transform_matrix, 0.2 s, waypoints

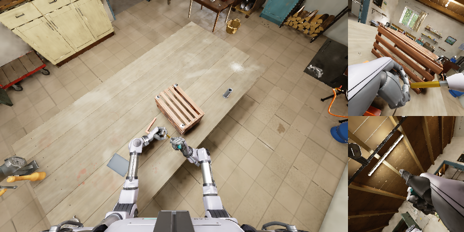R 278 25 260, -23 86 46, 82 -8 57, 0, tips 68 94 80, 21 32 67, 5 29 60, -10 27 57, -27 39 70. L 387 48 73, -9 -89 -45, -100 8 4, 0, tips 15 -39 108, 21 -50 109, 5 -44 68, -11 -41 60, -27 -38 55. Base. Head 0 69. Camera 216 0 869, 36 0 -93, 0 -100 0
right matrix: -0.526 0.819 -0.229 0.278 -0.505 -0.085 0.859 0.025 0.684 0.568 0.459 0.260; gripper: 0.000; thumb: 0.068 0.094 0.080; index: 0.021 0.032 0.067; middle: 0.005 0.029 0.060; ring: -0.010 0.027 0.057; little: -0.027 0.039 0.070
left matrix: 0.000 -0.996 -0.086 0.387 -0.451 0.077 -0.889 0.048 0.893 0.039 -0.449 0.073; gripper: 0.000; thumb: 0.015 -0.039 0.108; index: 0.021 -0.050 0.109; middle: 0.005 -0.044 0.068; ring: -0.011 -0.041 0.060; little: -0.027 -0.038 0.055
base: 0.000 0.000 0.000
head: -0.001 1.202

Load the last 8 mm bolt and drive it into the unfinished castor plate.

right matrix: -0.529 0.817 -0.231 0.278 -0.504 -0.083 0.860 0.025 0.683 0.571 0.455 0.261; thumb: 0.064 0.095 0.080; index: 0.021 0.034 0.064; middle: 0.005 0.033 0.058; ring: -0.010 0.030 0.052; little: -0.027 0.039 0.068
left matrix: 0.035 -0.995 -0.094 0.386 -0.435 0.069 -0.898 0.047 0.900 0.072 -0.430 0.075; thumb: 0.017 -0.042 0.107; index: 0.021 -0.047 0.108; middle: 0.005 -0.044 0.069; ring: -0.011 -0.041 0.061
